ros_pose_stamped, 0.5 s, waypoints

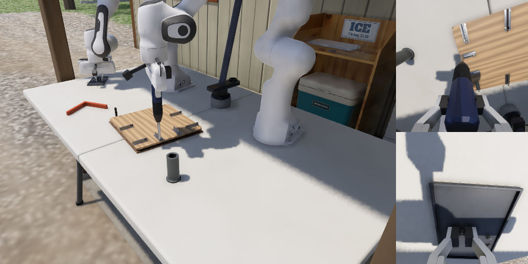R 322 -709 20, 0 0 -100, 84 -54 0, 8. L 443 135 221, 0 -1 -100, -37 -93 1, 33. Camera 945 967 587, -56 -67 -48, -77 64 0
right_pose: {position: {x: 0.3222, y: -0.7087, z: 0.0195}, orientation: {x: -0.876, y: -0.481, z: 0.000, w: 0.002}}
right_gripper: {position: 0.0077}
left_pose: {position: {x: 0.4433, y: 0.1348, z: 0.2210}, orientation: {x: 0.982, y: -0.190, z: 0.001, w: 0.003}}
left_gripper: {position: 0.0334}

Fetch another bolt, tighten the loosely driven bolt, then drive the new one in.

right_pose: {position: {x: 0.3220, y: -0.7094, z: 0.0152}, orientation: {x: -0.876, y: -0.482, z: 0.000, w: 0.001}}
right_gripper: {position: 0.0076}
left_pose: {position: {x: 0.4420, y: 0.1346, z: 0.2182}, orientation: {x: 0.982, y: -0.189, z: 0.001, w: 0.003}}
left_gripper: {position: 0.0000}
